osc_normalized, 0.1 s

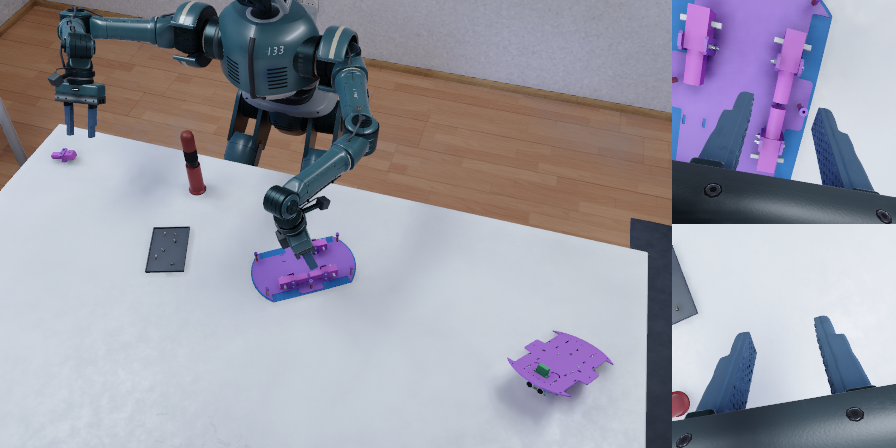R 479 -331 230, 52 7 -85, 13 -99 0, 46. L 588 305 95, -15 23 -96, 82 57 1, 46. Base. Camera 1577 676 1378, -64 -20 -74, -30 96 0

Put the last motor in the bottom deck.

[0.000, 0.000, 0.000, 0.000, 0.000, 0.000, 0.17, 0.000, 0.000, 0.000, 0.000, 0.000, 0.000, 0.17, -0.014, -0.021, 0.000]
